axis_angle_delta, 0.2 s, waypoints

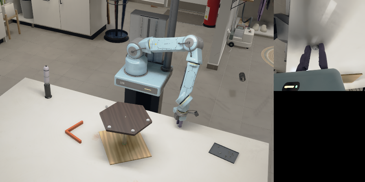R 315 397 14, 0 0 -100, 77 64 0, 23. Base. Camera 1853 622 1266, -79 -27 -56, -36 93 6

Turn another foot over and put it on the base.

position: 0.0 -0.1 -0.1; rotation: -0.72 -0.63 -0.30 0.1; gripper: 3.3
base: 0.0 0.0 0.0
